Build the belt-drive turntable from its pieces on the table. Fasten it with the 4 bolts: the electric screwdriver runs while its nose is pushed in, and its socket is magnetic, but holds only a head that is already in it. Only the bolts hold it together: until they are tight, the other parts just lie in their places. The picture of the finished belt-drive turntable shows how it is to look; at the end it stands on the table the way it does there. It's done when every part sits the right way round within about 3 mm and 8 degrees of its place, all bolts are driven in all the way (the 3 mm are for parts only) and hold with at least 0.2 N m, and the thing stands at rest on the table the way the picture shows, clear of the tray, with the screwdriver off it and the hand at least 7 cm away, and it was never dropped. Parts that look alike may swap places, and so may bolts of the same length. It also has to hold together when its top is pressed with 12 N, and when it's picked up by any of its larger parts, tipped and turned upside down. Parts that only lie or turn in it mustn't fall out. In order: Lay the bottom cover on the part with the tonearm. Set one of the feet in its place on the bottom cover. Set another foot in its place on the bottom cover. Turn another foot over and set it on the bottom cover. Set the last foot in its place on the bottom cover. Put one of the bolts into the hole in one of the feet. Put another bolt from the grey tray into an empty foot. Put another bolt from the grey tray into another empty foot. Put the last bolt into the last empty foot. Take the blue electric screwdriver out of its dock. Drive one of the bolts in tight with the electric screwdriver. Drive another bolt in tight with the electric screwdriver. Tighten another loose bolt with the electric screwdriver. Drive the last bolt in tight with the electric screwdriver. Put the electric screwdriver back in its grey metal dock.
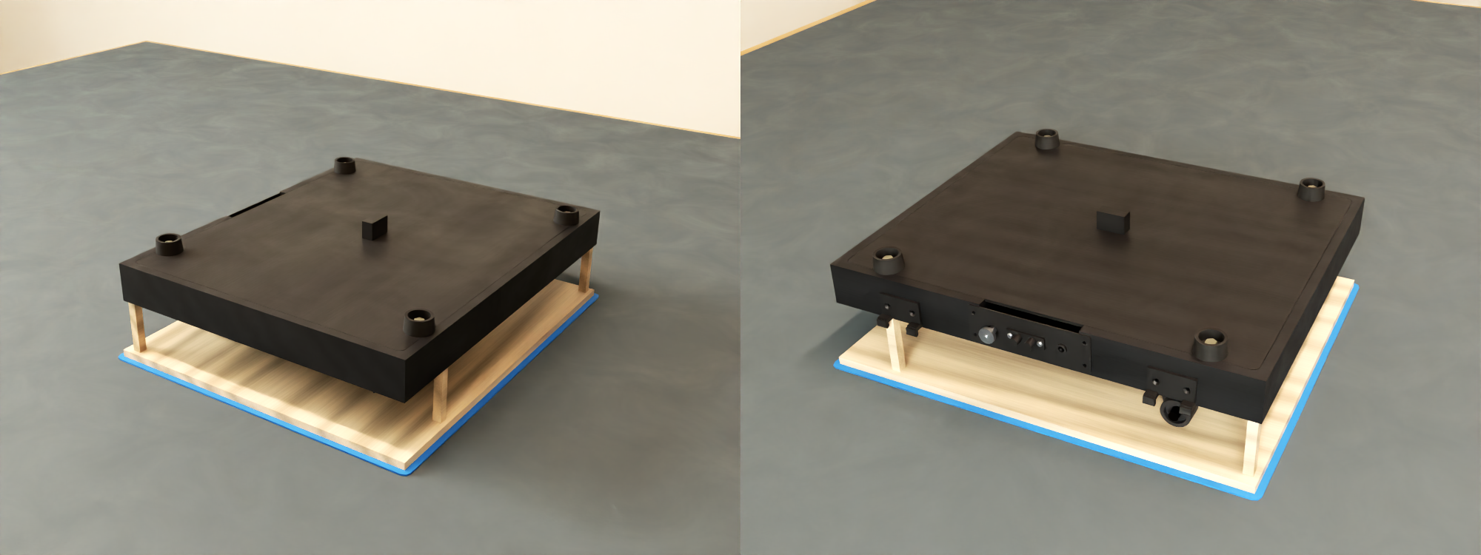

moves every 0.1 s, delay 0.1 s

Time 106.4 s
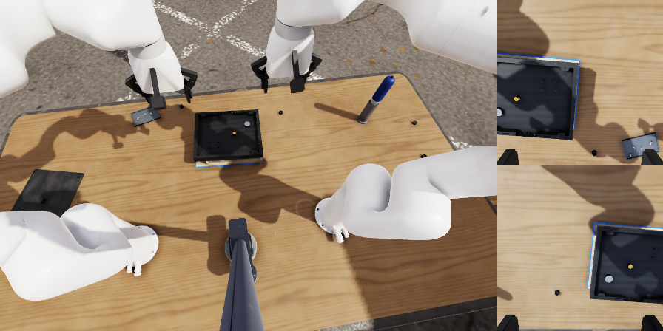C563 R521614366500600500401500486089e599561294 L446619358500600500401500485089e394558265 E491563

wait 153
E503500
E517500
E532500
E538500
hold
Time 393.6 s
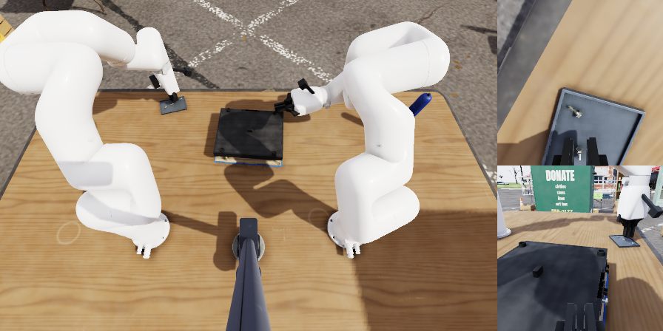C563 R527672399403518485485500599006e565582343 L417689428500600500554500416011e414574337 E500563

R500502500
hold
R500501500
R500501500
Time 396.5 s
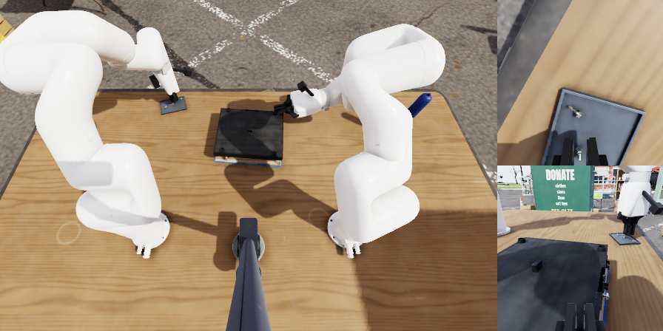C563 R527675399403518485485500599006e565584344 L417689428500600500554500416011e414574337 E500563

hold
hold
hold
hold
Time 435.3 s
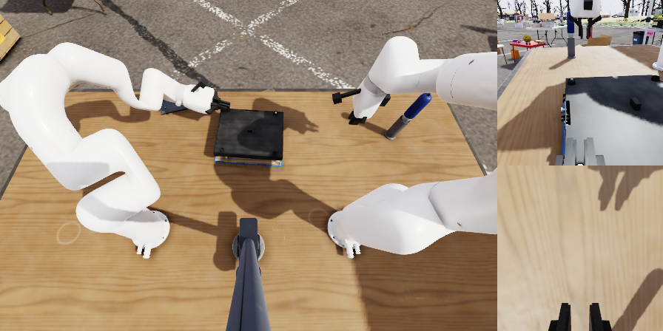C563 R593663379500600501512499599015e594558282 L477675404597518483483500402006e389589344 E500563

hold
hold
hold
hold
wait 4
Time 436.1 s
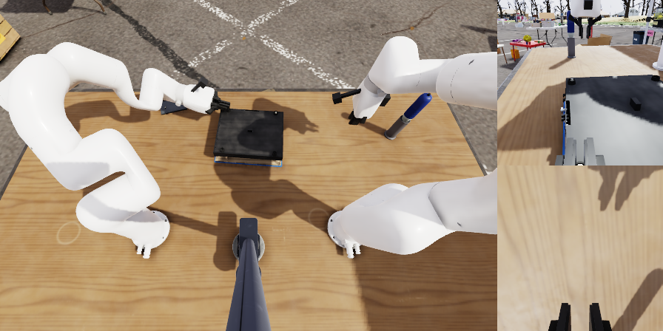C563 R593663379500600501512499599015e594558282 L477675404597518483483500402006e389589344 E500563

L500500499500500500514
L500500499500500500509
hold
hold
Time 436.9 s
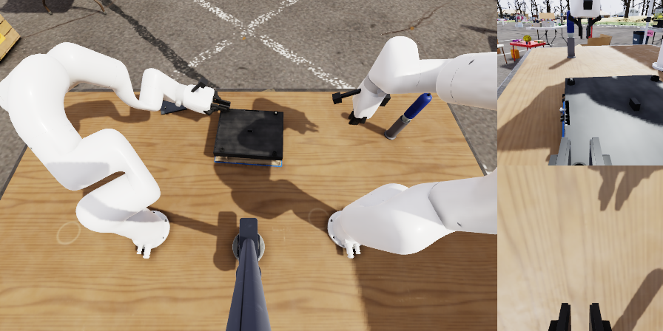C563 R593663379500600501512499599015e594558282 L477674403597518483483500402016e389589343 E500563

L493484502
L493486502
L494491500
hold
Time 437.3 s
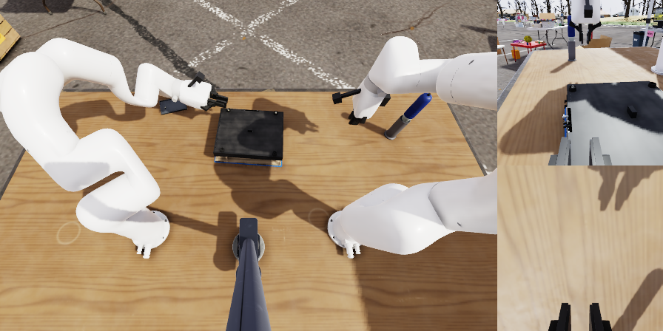C563 R593664379500600501512499599015e594558282 L475669404597518483483500401015e389585341 E500563

L499499500
hold
hold
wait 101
L500497500
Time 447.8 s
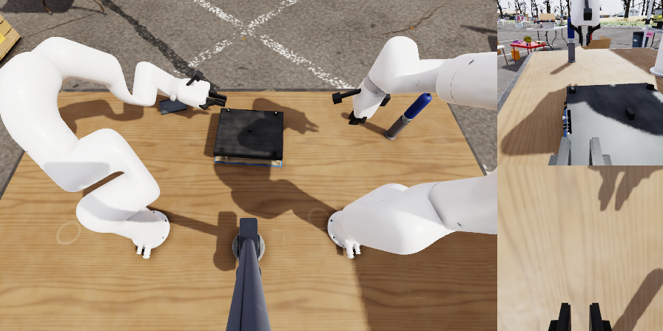C563 R593663379500600501512499599015e594558282 L474668404597518483483500402015e389585340 E500563

L500493501
L497488502500502501500
L492486502501504504500
L484490505503508510494
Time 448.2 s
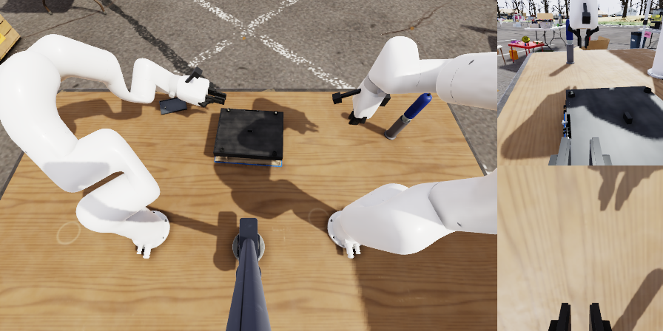C563 R593664379500600501512499599015e594558282 L473664405596519481481500402015e389584339 E500563

L476497507505514516500
L467505510508519521500
L461512511510521524504
L457516512512523525515
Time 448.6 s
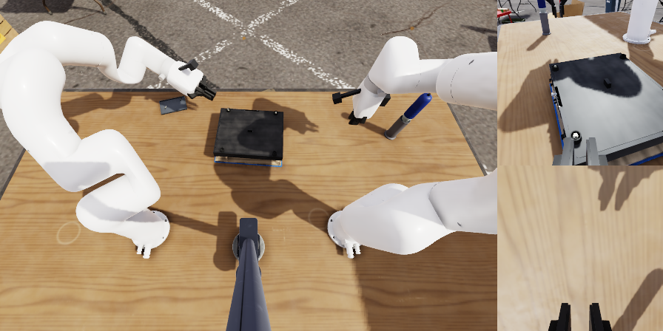C563 R593663379500600501512499599015e594558282 L462664408583544465460502408008e393581339 E500563

L455517512514524525500
L453517512518525524500
L453517513520525523492
L453517515523525522500
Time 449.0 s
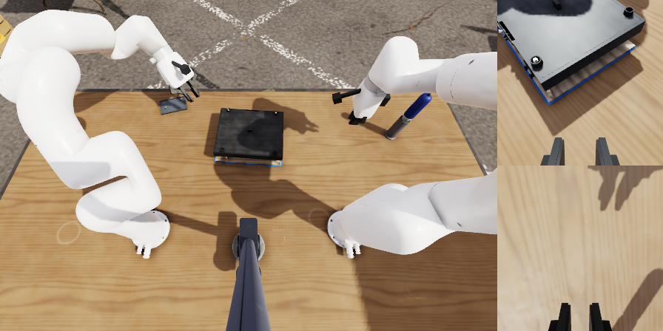C563 R593663379500600501512499599015e594558282 L442671413548577457431502428025e399582342 E500563

L454516515524525519500
L456515514524524516500
L456516513526523514500
L459516513526522511500
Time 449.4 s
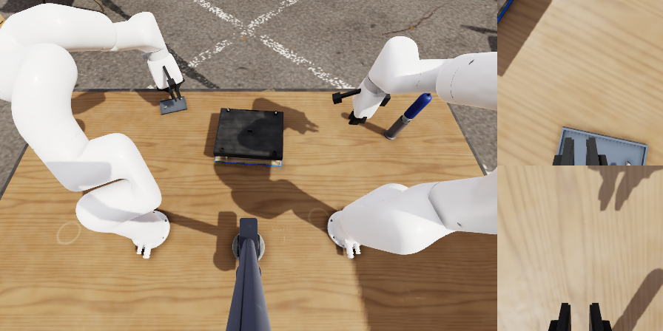C563 R593664379500600501512499599015e594558282 L420678420510598482408502461010e402574334 E500563

L463516512524520509500
L473516510520517506500
L481517507514511504500
L490516503508506502500
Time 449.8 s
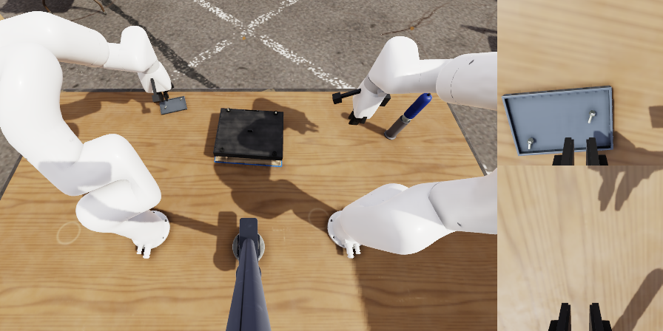C563 R593664379500600501512499599015e594558282 L409684424499600506402501483010e401570329 E500563

L496512501504503501500
L499507500
hold
hold
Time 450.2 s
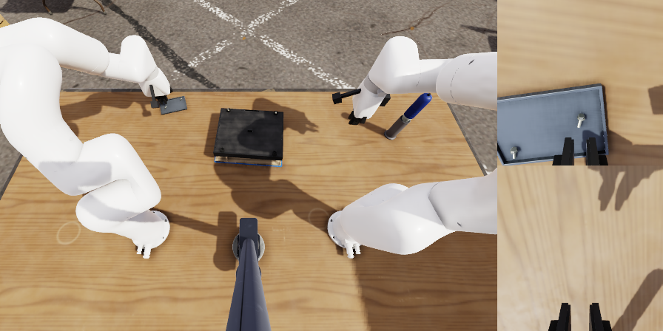C563 R593663379500600501512499599015e594558282 L407688424498599512401500487010e400571330 E500563

hold
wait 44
L500502500
L500505500
L500507499
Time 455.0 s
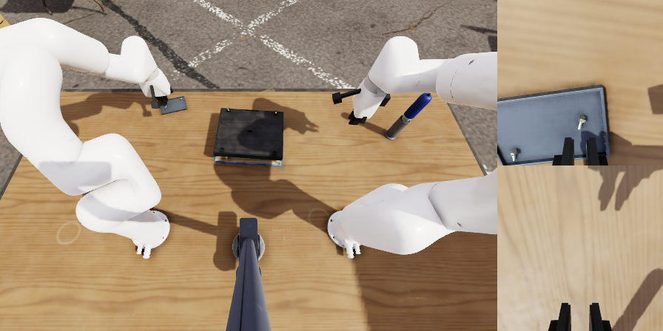C563 R593663379500600501512499599015e594558282 L407689424498599512401500486010e400571330 E500563

L500507499
L500506499
L500506499
L500504500
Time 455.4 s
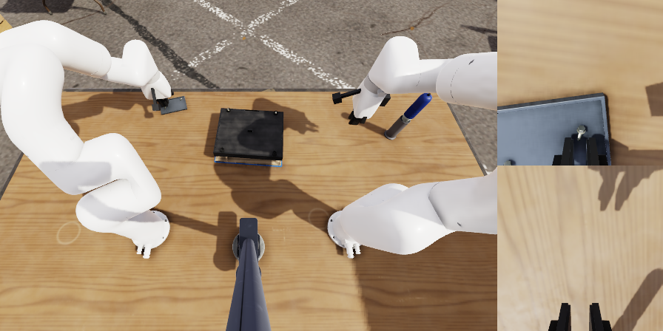C563 R593663379500600501512499599015e594558282 L407692424498599512401500486010e400572331 E500563

L501503500
L501502501
L500502501
L499502500
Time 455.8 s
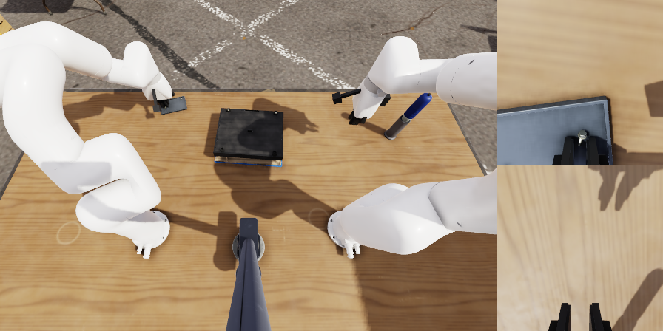C563 R593663379500600501512499599015e594558282 L407693424498599512401500486010e400573332 E500563

L500501500
hold
L500501500500500500495
L500501500500500500495
L500501500500500500495
L500501500500500500494
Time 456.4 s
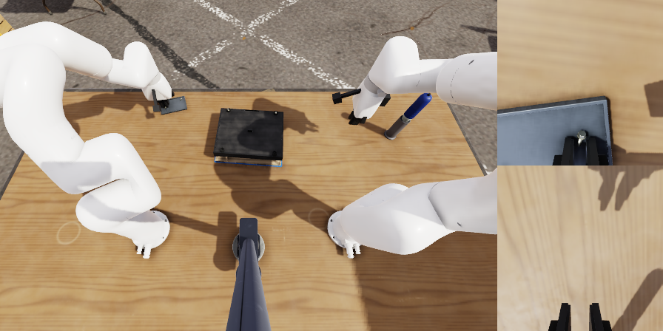C563 R593663379500600501512499599015e594558282 L407694424498599512401500486007e400573333 E500563

hold
hold
hold
hold
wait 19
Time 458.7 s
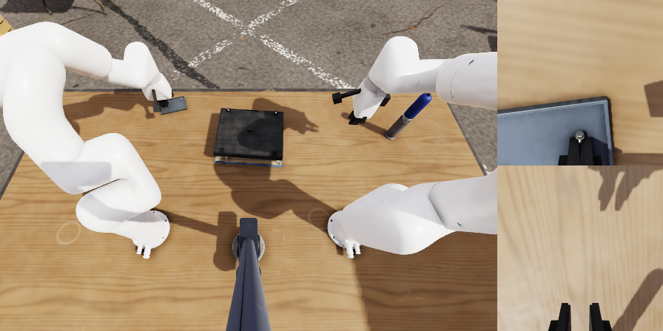C563 R593663379500600501512499599015e594558282 L407694424498599512401500486002e400573333 E500563

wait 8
L500500500
R500498499 L501496499
R500497498500501500495 L503491498
R500497496 L511484495
R500499493500502500500 L519480490
R500501491500502500500 L528481483500499500500
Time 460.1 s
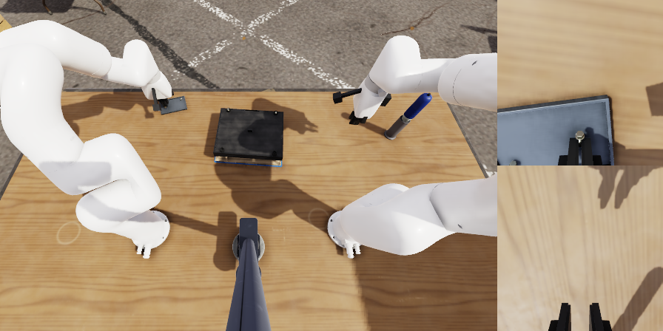C563 R593663378500600501513499599014e594558280 L409690423498599512401500486002e401571330 E500563

R499502492499502500500 L535483477
R500502494 L543483473500499500500
R500501496500501500500 L543483474
R500501498 L541486474499499500500
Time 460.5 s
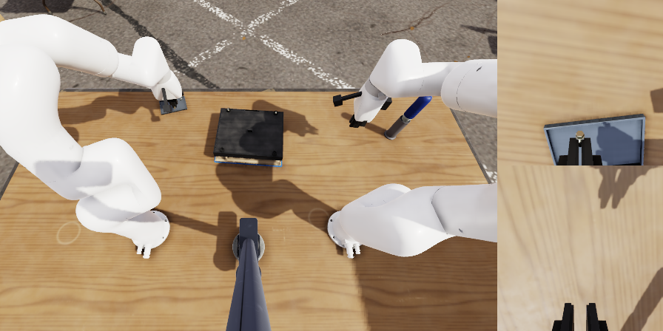C563 R593663374500600500516500599010e595559277 L424682414498599512401500485002e408564321 E500563

L543487473499499500500
L542487472499498500500
L542486471
L541486469500499500500
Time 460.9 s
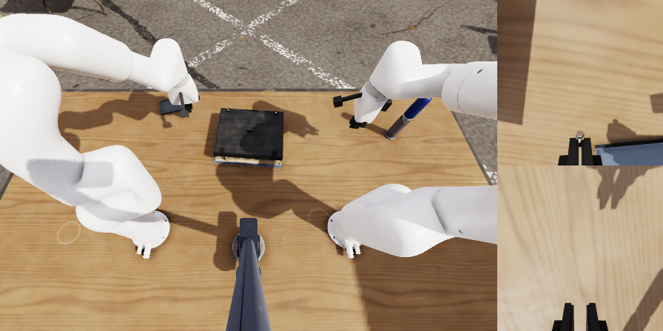C563 R593663374500600500517500599010e595559277 L442676402498599512401500483002e416560311 E500563

L539488468500499500500
L541491467500499500500
L542495466499498500500
L543498465
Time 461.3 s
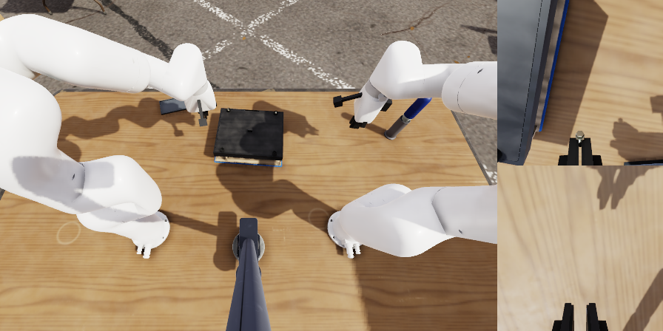C563 R593663374500600500517500599010e595559277 L459671389498599512402500481002e423557299 E500563

L542499467500499500500
L542500465500499500500
L540500464500498500500
L540499463
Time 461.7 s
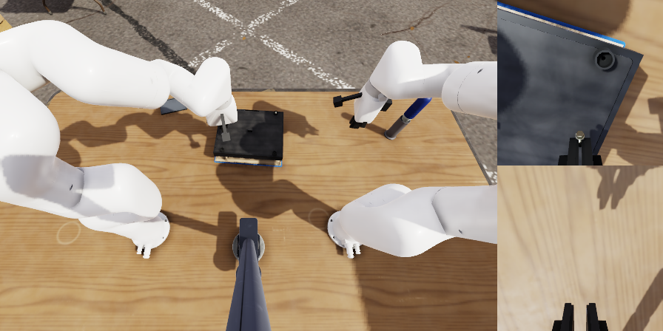C563 R593663374500600500517500599010e595559277 L478670373497599512402500479002e426557293 E500563

L540499463500499499500
L539500463
L539502462499499500500
L539505462499499500500
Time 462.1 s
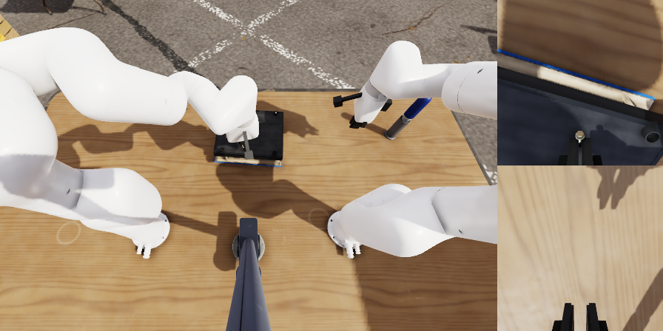C563 R593663374500600500517500599010e595559277 L495670357497599512403500477002e427557290 E500563

L534509465500498500500
L530518468
L527526472
L521533478500499499500
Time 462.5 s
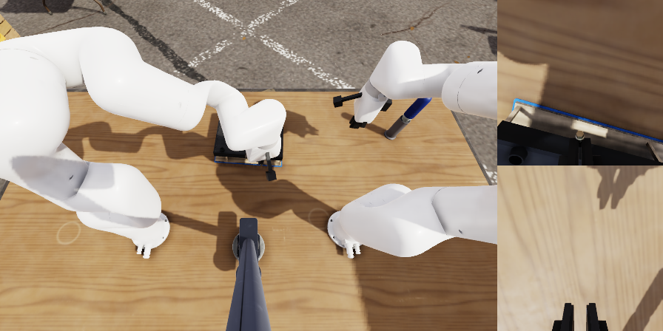C563 R593663374500600501517499599010e595559277 L511674342497599512403500475002e429559302 E500563

L517534482500499499500
L510531488
L505523493
L502513498
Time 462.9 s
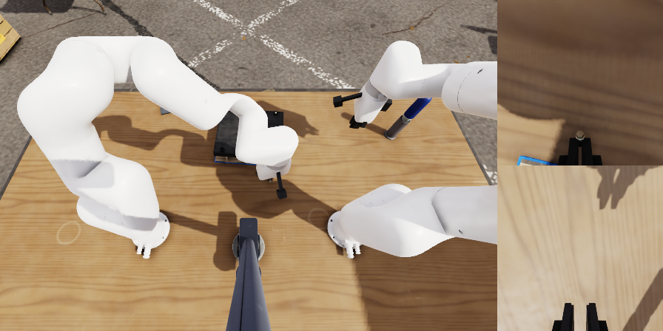C563 R593663374500600501517499599010e595559277 L518688334496599511404499474002e436566318 E500563

L500507500
L499503501
hold
L500500500
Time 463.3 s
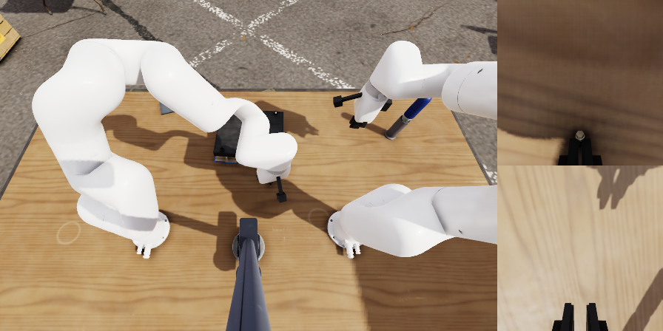C563 R593663374500600501517499599010e595559277 L518692333497599511404500474002e438567321 E500563

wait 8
L500501500
L499502500
L499503500
L499503500
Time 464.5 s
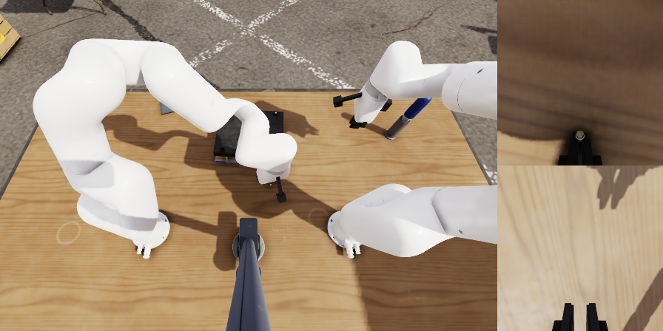C563 R593663374500600500517500599010e595559277 L518693333497599511404500474002e438567321 E500563

hold
L500501500
L500502500
hold
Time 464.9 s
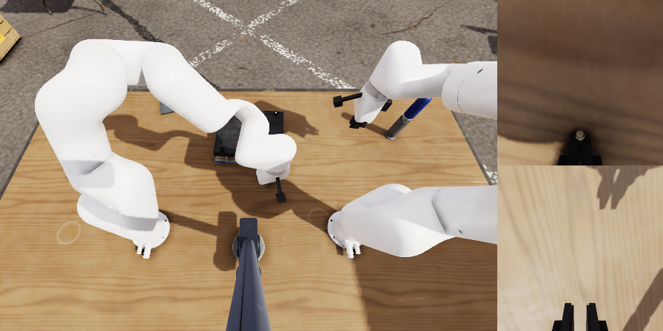C563 R593663374500600500517500599010e595559277 L518694333497599511404500474002e439568321 E500563

L500501500
L500501500
L500502500
L500502500
L500500500
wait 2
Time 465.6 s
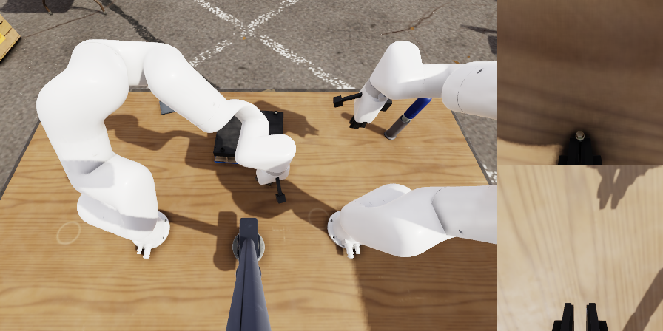C563 R593663374500600500517500599010e595559277 L518694333497599511404500474002e439568322 E500563

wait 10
L500500500500500500514
L500500499500500500504
hold
hold
hold
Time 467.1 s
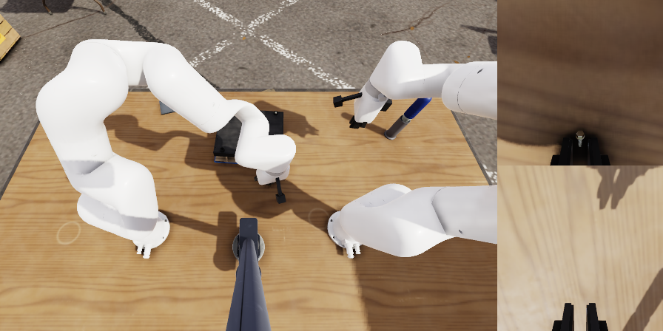C563 R593663374500600500517500599010e595559277 L518694333497599511404500474013e439568321 E500563

L500499501
L500496501
L499489501
L498482501500499500500
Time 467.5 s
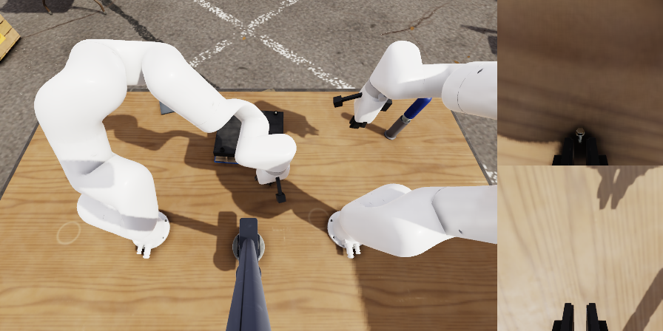C563 R593663374500600500517500599010e595559277 L518693333497599511404500474010e438568321 E500563

L495474505500497500500
L491470508500495500500
R500496500 L484466514499491500500
R500492500 L476466519499488501500
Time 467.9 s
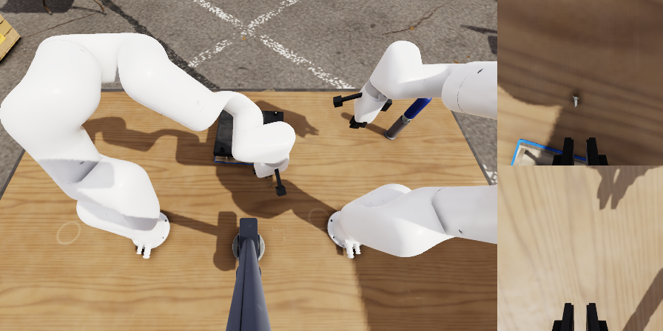C563 R593663374500600500517500599010e595559277 L515681335497599511405501468010e433562313 E500563

R496486500500497500500 L471473524499485500500
R490485497500494500500 L469482525498484500500
R482487495500488500500 L465490530498481500500
R475493490500482500500 L462496532499479500500
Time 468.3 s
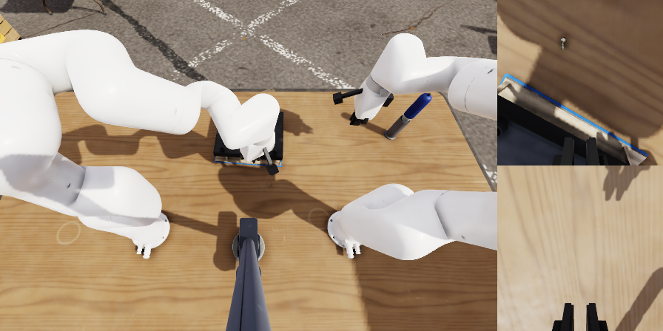C563 R590658373500600501511499599010e597560273 L503671346495599509415501448010e428557293 E500563

R466501485500476500500 L459500532499478500500
R459508483500472500500 L461500531499479499500
R456511480499469500500 L461500531499479499500
R457509479500470500500 L460500531499479499500
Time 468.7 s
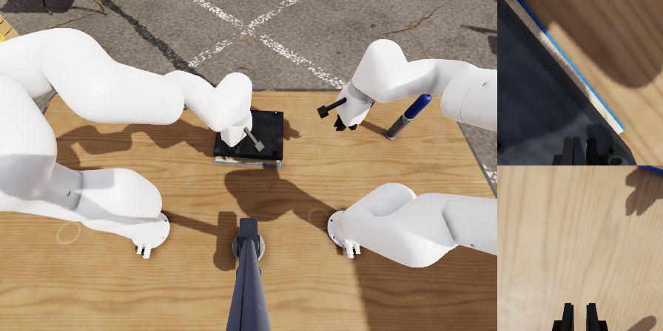C563 R575659367500600501473499596010e601562270 L486670360494600505435500424010e427557288 E500563

R456510476500468500500 L460500531499478499500
R454512473500466500500 L462499531500479499500
R457511473499466501500 L463499531500480499500
R458510472499466501500 L460498533500478499500
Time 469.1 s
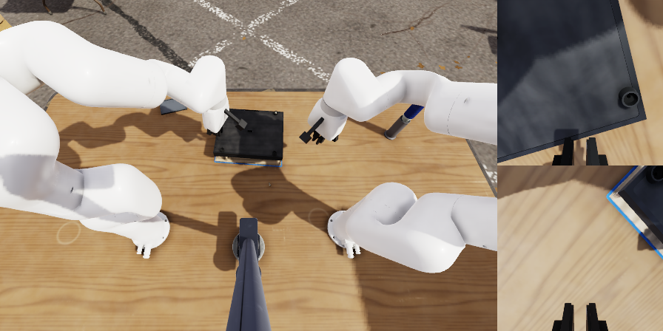C563 R556663356500600501431500572010e605563270 L469670373495600503462500407010e426557291 E500563

R459510470500466501500 L458500533499478499500
R460511469500467500500 L462501532500480499500
R463513470500469500500 L461504532500479499500
R466515471499471501500 L461504534500478499500
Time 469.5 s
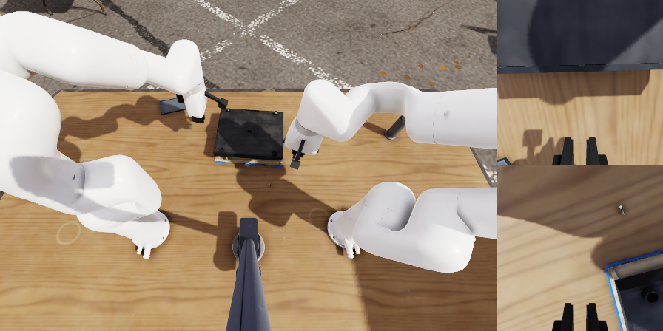C563 R538668343501600501404500530010e608563276 L452671387496600500494500400010e422557299 E500563

R470520473499474501500 L463504532500479499500
R470526473500475501500 L463504532501480499500
R475529476500478501500 L461505532501480499500
R481530479500482501500 L458506533501478499500
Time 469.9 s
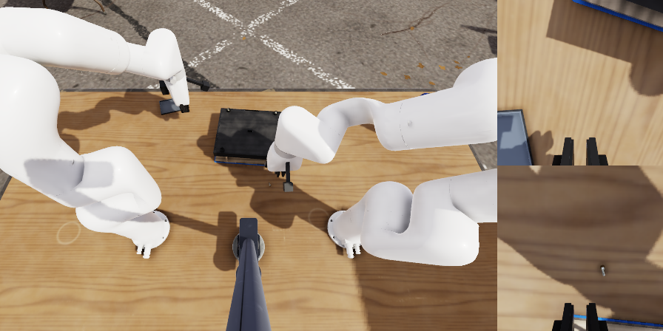C563 R525677331500600500400500490010e602560285 L435672401498600499525500403010e416560310 E500563

R488528485500488501500 L459505533500479499500
R493523492500493501500 L464504531501481499500
R497515498 L467504528501482499500
R500509501 L472505523501484499500e486511517
